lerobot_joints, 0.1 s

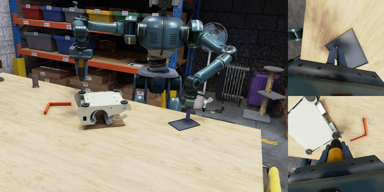R joints 105 72 -107 91 -86 88 18, 453 -443 242, 0 0 -100, 0 -100 0, 35. L joints 75 29 -106 83 -101 65 134, 479 145 21, 0 0 -100, 97 -25 0, 8. Torso joints 420. Base. Camera 1680 -133 579, -94 2 -35, 0 100 6
{"right_j1.pos": 105.0, "right_j2.pos": 71.7, "right_j3.pos": -106.6, "right_j4.pos": 90.7, "right_j5.pos": -85.6, "right_j6.pos": 87.6, "right_j7.pos": 18.4, "right_grip.pos": 32, "left_j1.pos": 74.9, "left_j2.pos": 29.2, "left_j3.pos": -105.9, "left_j4.pos": 82.8, "left_j5.pos": -101.4, "left_j6.pos": 65.4, "left_j7.pos": 133.5, "left_grip.pos": 7, "t1.pos": 420.1, "forward.pos": 0.0, "left.pos": 0.0, "turn_left.pos": 0.0}

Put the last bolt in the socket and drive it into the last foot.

{"right_j1.pos": 104.6, "right_j2.pos": 71.7, "right_j3.pos": -106.8, "right_j4.pos": 90.6, "right_j5.pos": -85.5, "right_j6.pos": 87.0, "right_j7.pos": 18.3, "right_grip.pos": 0, "left_j1.pos": 74.2, "left_j2.pos": 28.8, "left_j3.pos": -106.1, "left_j4.pos": 82.1, "left_j5.pos": -101.7, "left_j6.pos": 64.9, "left_j7.pos": 133.6, "left_grip.pos": 8, "t1.pos": 419.8, "forward.pos": 0.0, "left.pos": 0.0, "turn_left.pos": 0.0}
